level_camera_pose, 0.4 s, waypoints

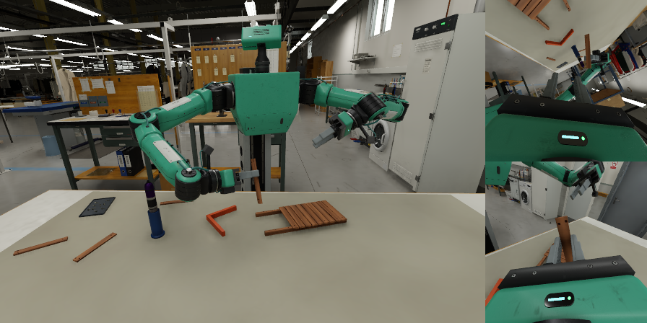R 22 288 690, 87 8 48, 48 -38 -79, 19. L 248 219 788, -84 54 -6, -29 -55 -79, 32. Base. Camera 515, -1 33 94, 100 4 0
R505572423587508548548462421019 L562555447416554494471445421032 B500500500

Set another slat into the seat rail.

R516557434591467525519480404000 L544557440408536482510478403032
